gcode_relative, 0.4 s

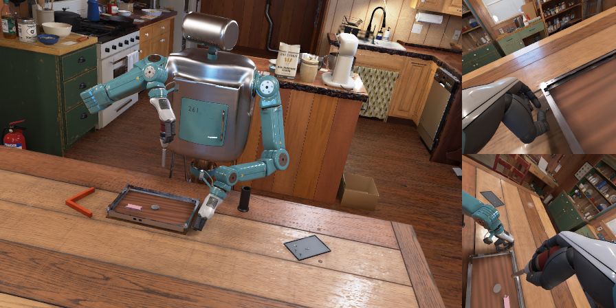R 427 -73 321, -2 -5 -100, 78 63 -5, 25, tips 16 25 124, 24 66 125, 6 66 124. L 481 78 7, 1 -34 -94, -100 -3 0, 2, tips 18 -34 107, 18 -59 108, 7 -44 75. Base. Camera 1669 293 911, -89 -9 -44, -16 98 12

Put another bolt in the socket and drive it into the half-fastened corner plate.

T1 G91 G1 X0.0 Y0.0 Z0.0 A0.0 B0.0 C0.0 S10.6
T2 G91 G1 X0.0 Y-4.8 Z-3.6 A0.0 B0.0 C0.0 S2.4
